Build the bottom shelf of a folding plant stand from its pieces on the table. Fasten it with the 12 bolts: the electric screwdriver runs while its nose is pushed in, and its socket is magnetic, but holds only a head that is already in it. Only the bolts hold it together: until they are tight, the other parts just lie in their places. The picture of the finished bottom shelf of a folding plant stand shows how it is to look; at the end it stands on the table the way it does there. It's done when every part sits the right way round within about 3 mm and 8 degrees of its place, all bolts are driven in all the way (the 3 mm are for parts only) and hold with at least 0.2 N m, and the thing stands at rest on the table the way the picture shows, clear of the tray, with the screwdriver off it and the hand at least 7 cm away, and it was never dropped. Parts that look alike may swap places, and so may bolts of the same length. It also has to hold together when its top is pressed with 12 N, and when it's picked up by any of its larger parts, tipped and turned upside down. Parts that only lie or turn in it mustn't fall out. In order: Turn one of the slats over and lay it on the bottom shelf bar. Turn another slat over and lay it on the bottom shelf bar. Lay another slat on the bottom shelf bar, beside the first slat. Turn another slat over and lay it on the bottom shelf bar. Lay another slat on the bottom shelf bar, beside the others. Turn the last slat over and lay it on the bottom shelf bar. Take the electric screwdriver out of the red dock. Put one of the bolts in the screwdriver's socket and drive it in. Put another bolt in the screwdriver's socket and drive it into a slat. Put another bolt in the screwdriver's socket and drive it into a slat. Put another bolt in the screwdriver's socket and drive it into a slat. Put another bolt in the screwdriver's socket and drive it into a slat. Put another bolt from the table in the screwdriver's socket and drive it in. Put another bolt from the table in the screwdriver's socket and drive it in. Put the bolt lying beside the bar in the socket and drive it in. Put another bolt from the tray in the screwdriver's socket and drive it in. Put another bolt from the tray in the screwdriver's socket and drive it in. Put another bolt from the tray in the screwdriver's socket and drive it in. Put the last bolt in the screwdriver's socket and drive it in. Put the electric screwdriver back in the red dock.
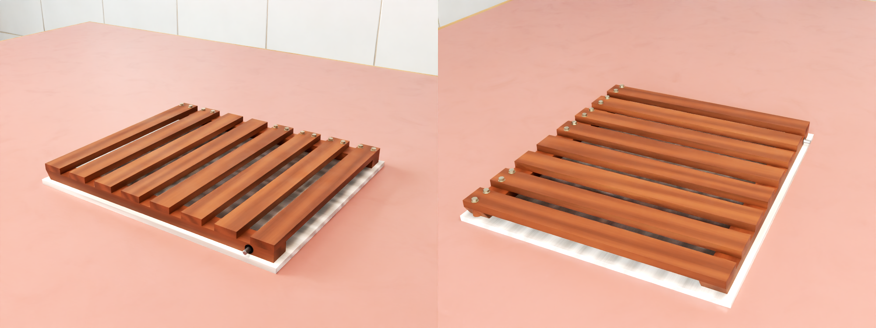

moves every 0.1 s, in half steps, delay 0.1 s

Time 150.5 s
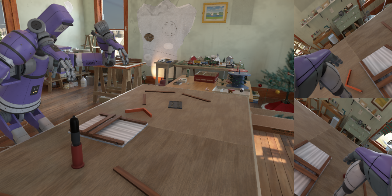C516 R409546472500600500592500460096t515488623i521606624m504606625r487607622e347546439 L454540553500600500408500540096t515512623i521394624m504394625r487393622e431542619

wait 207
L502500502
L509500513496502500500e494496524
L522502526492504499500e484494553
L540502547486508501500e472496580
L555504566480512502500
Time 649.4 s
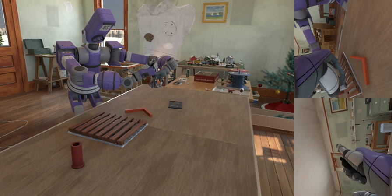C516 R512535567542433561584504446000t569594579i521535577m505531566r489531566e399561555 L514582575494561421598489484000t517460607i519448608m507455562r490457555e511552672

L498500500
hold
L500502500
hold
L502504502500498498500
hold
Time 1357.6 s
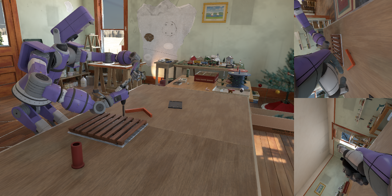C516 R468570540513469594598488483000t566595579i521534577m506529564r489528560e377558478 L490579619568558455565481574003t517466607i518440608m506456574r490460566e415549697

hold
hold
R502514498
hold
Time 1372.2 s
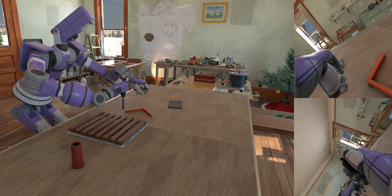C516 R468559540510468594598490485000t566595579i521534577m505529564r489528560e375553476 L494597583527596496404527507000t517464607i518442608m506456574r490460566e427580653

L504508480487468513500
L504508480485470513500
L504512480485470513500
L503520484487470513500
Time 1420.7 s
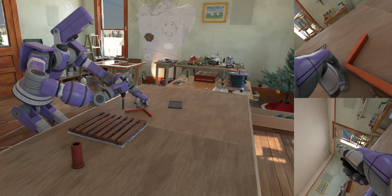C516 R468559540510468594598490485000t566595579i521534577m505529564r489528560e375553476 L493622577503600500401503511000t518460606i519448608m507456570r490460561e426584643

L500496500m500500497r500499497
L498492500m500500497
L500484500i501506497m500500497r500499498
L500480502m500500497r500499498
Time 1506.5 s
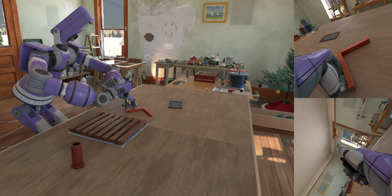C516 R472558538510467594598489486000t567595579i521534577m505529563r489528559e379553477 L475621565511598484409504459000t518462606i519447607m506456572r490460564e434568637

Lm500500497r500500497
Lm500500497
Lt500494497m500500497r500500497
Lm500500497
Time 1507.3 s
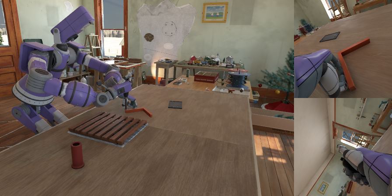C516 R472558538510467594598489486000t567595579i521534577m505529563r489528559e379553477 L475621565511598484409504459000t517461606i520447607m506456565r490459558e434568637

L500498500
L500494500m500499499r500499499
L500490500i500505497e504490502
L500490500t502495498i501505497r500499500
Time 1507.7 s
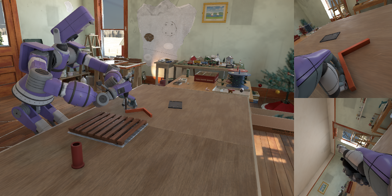C516 R472558538510467594598489486000t567595579i521534577m505529563r489528559e379553477 L475620565511598484409504459000t517461606i519447608m506455563r490458556e434568637

L500492502
L500494502
L500496500t501494497
hold
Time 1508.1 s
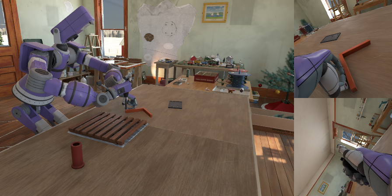C516 R472558538510467594598489486000t567595579i521534577m505529563r489528559e379553477 L475619566511598484409504459000t518461606i520447608m506455563r490457556e435566637

Li500506497
hold
hold
hold
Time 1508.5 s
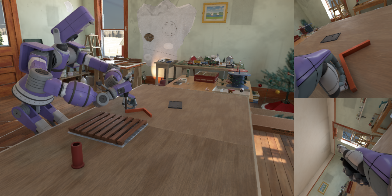C516 R472558538510467594598489486000t567595579i521534577m505529563r489528559e379553477 L475619565511598484409504459000t517461606i519447608m506455563r490457556e435566637

hold
hold
Li501506496
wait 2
L499500510
L496502522
L491502533
L489500541
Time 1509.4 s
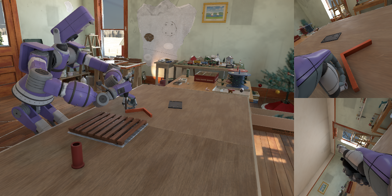C516 R472558538510467594598489486000t567595579i521534577m505529563r489528559e379553477 L474619568511598484409504459000t517461606i519447608m506455563r490457556e435567640

L488498547500502500500e500494550
L490500549500508500500
L497500538500518502500
L504500522500528502500
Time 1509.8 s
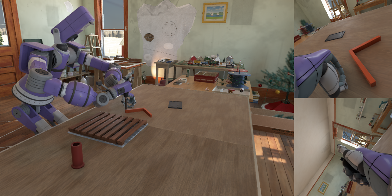C516 R472558538510467594598489486000t567595579i521534577m505529563r489528559e379553477 L472619577511598484408504462000t517461606i519447608m506455563r490457556e435566650

L511498515500534500500
L513498515500538500500
L511500515500536500500t501495498e494480546
L511500515500536500500
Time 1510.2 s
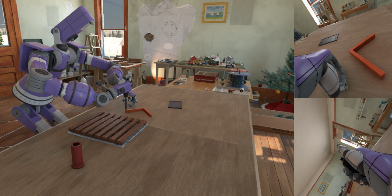C516 R472558538510467594598489486000t567595579i521534577m505529563r489528559e379553477 L474618581506598482401504485000t517461606i519447608m506455563r490457556e433564661

L513500513498538500500
L513500515498538502500t501494497
L513500515500536502500
L513500515500536500500t501494497i501504498
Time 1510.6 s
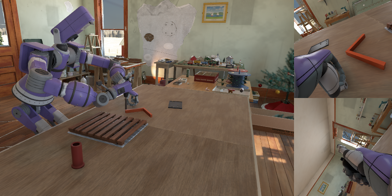C516 R472558538510467594598489486000t567595579i521534577m505529563r489528559e379553477 L476619584502598481400504509000t518460606i519449607m506455563r490457556e432560669

L511500513500536500500
L496500496500488500500
hold
L493500491
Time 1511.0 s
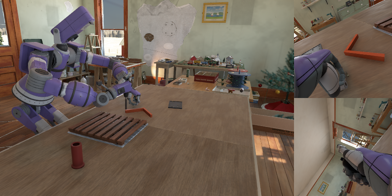C516 R472558539510467594598489486000t567595579i521534577m505529563r489528559e379553477 L477619586498598481404503527000t518459606i520449607m506455563r490457556e431559673

hold
hold
hold
hold
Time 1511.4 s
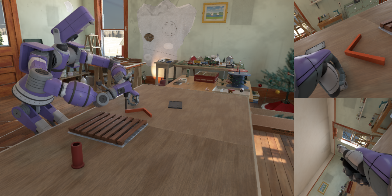C516 R472558538510467594598489486000t567595579i521534577m505529563r489528559e379553477 L477619585499598481402503521000t518459606i520449607m506455563r490457556e431560671

hold
Lt500495497
Lt500498498i500501499m500501504r500501503
Lt500502500i499496501m500500507r500501505
Lt500504500i499493501m500501510r500503509
Lt500504501i499494501m500501508
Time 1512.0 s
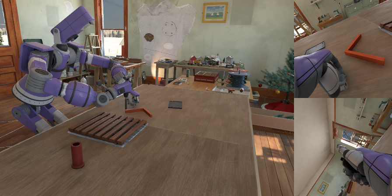C516 R472558538510467594598489486000t567595579i521534577m505529563r489528559e379553477 L477619585499598481402503521000t518460606i519447607m506456567r490458560e431560671

Lm500501504r500501505
L502500502m500500502r500500502
L507500509
L513500515
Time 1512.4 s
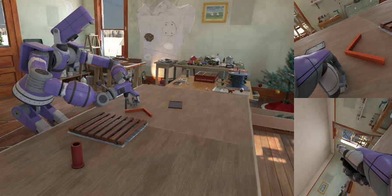C516 R472558538510467594598489486000t567595579i521534577m505529563r489528559e379553477 L477619585499598481402503521000t518464607i519442608m506457573r490460566e431560671

L517500517
L517500519
L518498521e497488512
L518498521
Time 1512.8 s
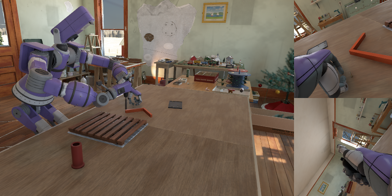C516 R472558538510467594598489486000t567595579i521534577m505529563r489528559e379553477 L480619589499598481402503521000t517464607i519442608m506457574r490460566e430559674

L518500521
L518504523
L518502523
L518496521
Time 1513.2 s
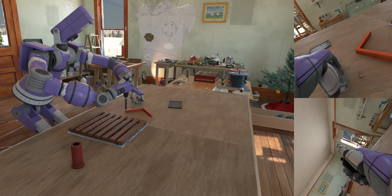C516 R472558538510467594598489486000t567595579i521534577m505529563r489528559e379553477 L485619594499598481402503521000t517464607i519442608m506457574r490460566e429558676

L523488516
L525484512
L523482508
L520484506
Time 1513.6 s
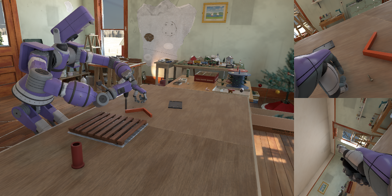C516 R472558538510467594598489486000t567595579i521534577m505529563r489528559e379553477 L489617598499598481402503521000t517464607i519442608m506457574r490460566e429556677

hold
hold
L500500500
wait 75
L496500498
L489500489504500500500
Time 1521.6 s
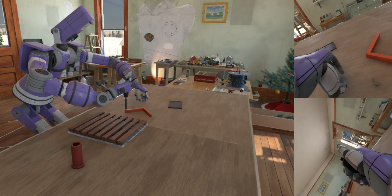C516 R472558538510467594598489486000t567595579i521534577m505529563r489528559e379553477 L491615598499598481402503521000t517464607i519442608m506457574r490460566e430555677

L480502478508500499500
L470502468512500497500e514496475
L463504463514500497500
L461502457514502497500
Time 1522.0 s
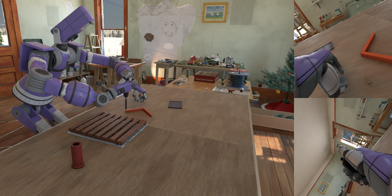C516 R472558538510467594598489486000t567595579i521534577m505529563r489528559e379553477 L487615594500599486402503521000t517464607i519442608m506457574r490460566e431555674

L463502457514502497500
L465506461512500497500
L470510470510500497500
L483518483
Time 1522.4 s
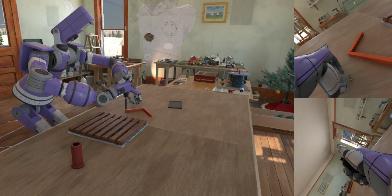C516 R472558538510467594598489486000t567595579i521534577m505529563r489528559e379553477 L480616586502600495403503522000t517464607i519442608m506457574r490460566e434556665

L494520494e503504488
L498518500
L500510502
L500506502
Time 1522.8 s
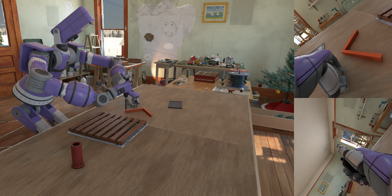C516 R472558538510467594598489486000t567595579i521534577m505529563r489528559e379553477 L477620583503600499403503522000t517464607i519442608m506457574r490460566e435557662

L500504502
hold
hold
hold
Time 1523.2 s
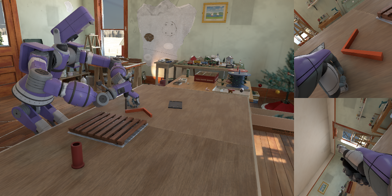C516 R472558538510467594598489486000t567595579i521534577m505529563r489528559e379553477 L477621584503600499403503522000t517464607i519442608m506457574r490460566e435558663

hold
hold
L500502500
hold
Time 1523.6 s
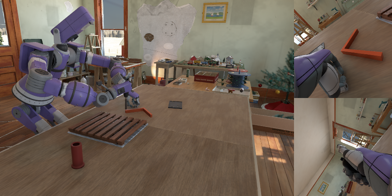C516 R472558538510467594598489486000t567595579i521534577m505529563r489528559e379553477 L477621584503600499403503522000t517464607i519442608m506457574r490460566e435558663

hold
Li499500501
hold
hold
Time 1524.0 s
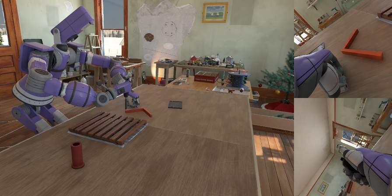C516 R472558538510467594598489486000t567595579i521534577m505529563r489528559e379553477 L477621584503600499403503522000t517464607i519442607m506457574r490460566e435558663

Lt500498500i500502501
Lt500495499i500505500
Li501505500
Lt500496500i501505500
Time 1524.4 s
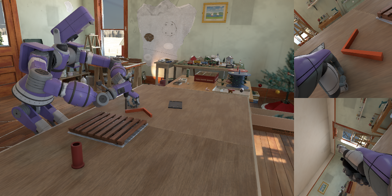C516 R472558538510467594598489486000t567595579i521534577m505529563r489528559e379553477 L477621584503600499403503522000t518462607i519444608m506457574r490460566e435558663

Lt500497500
Lt500499500i500501500
Lt500498499i500504498r500500499
Lt501496497i501506496m500500497r500500497
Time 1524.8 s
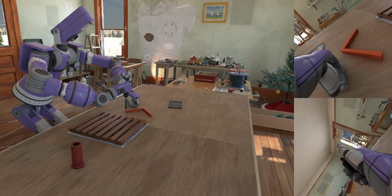C516 R472558538510467594598489486000t567595579i521534577m505529563r489528559e379553477 L477621584503600499403503522000t517459607i519447609m506457574r490460566e435558663

Lt501494497i501507496
Lm500500497r500500497
Lt501494497m500500497r500500497
Lm500500497
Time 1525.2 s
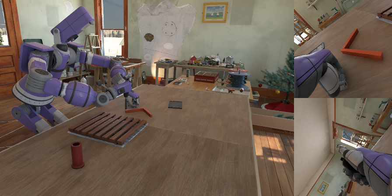C516 R472558538510467594598489486000t567595579i521534577m505529563r489528559e379553477 L477621584503600499403503522000t517459606i519448608m507456571r490460563e435558663

Lm500500497r500500497
Lm500500497r500499497
Lm500500497
Lm500500497r500499497
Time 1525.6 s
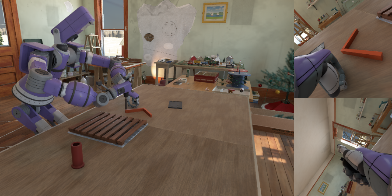C516 R472558538510467594598489486000t567595579i521534577m505529563r489528559e379553477 L477621584503600499403503522000t517459606i519448608m507456568r490460560e435558663

Lm500500497r500499498
L500496500r500499498
L500494500500502500500m500499498r500499499
L500496502500510500500r500499499
